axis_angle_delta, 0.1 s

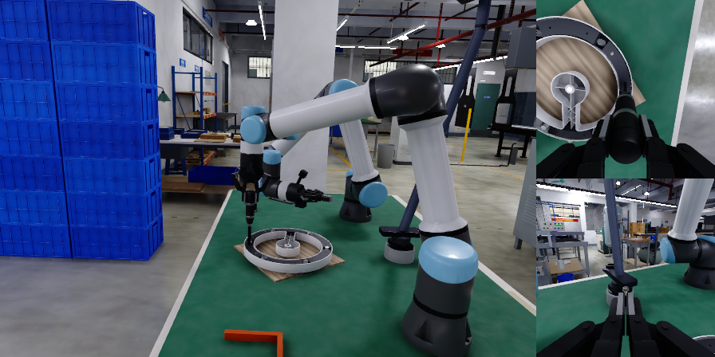R 255 -123 176, -87 50 0, 50 87 0, 2. L 531 24 216, 1 -1 -100, 100 0 1, 29. Camera 462 1150 542, 1 -97 -23, -100 -2 3

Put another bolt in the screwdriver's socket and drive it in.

right position: 0.0 0.0 0.0; gripper: 0.2
left position: -0.1 0.1 0.3; rotation: 0.57 -0.80 -0.18 0.1; gripper: 0.0
